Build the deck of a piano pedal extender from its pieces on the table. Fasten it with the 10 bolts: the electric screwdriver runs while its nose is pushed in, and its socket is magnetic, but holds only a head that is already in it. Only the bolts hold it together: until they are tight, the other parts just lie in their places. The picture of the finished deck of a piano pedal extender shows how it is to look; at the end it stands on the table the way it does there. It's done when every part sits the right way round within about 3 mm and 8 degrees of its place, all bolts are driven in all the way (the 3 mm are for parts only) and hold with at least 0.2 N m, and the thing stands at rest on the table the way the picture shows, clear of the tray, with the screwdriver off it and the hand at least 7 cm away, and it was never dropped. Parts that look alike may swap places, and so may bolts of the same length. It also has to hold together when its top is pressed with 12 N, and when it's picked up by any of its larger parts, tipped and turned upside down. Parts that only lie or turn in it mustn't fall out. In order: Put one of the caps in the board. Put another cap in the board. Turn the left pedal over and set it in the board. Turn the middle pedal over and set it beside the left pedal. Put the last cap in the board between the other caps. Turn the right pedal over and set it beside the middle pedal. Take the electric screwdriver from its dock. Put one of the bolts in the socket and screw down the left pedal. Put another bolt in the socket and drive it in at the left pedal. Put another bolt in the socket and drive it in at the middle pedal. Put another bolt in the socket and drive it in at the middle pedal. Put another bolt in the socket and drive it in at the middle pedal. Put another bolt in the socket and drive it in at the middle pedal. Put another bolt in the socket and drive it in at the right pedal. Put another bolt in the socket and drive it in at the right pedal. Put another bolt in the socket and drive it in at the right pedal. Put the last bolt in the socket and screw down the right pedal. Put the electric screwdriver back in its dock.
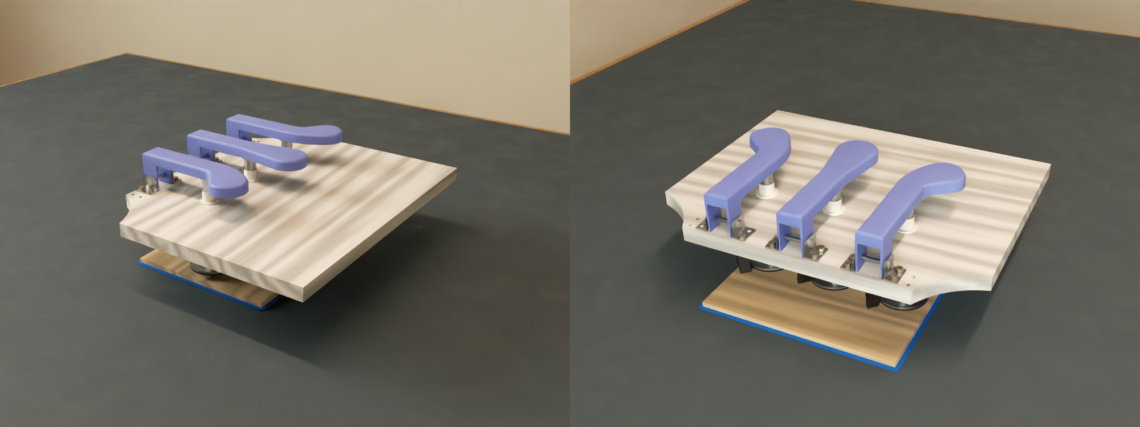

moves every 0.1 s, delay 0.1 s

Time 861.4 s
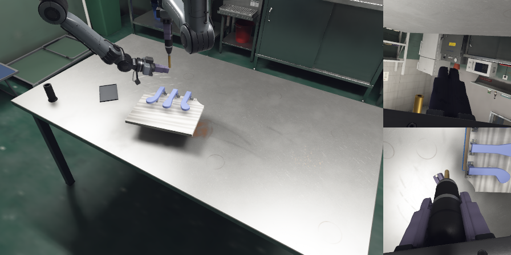C542 R471636554497600500492500400036e503598470 L469685558592531524475500597001e366596526

hold
hold
hold
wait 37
R499500504500502500500
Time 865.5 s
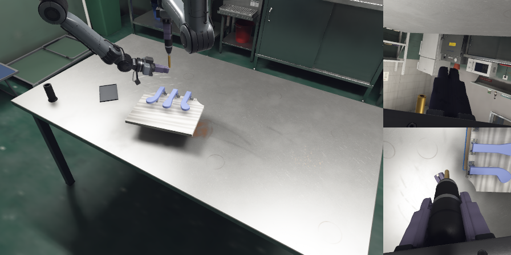C542 R471636554497600500492500400036e503598470 L469685558592531524475500597001e366596526

R497502512500509500500
R495503517500514500500
R496504515500512500500
R498504509500507500500
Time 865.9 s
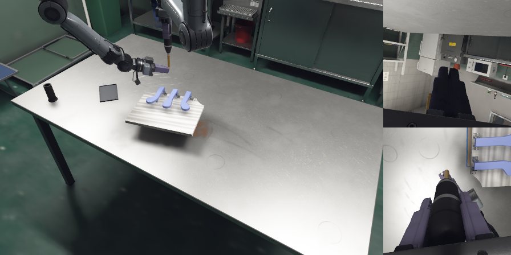C542 R470637559497600500478500403036e501598475 L469685558592531524475500597001e366596526

hold
R500499501 L500499500
hold
hold
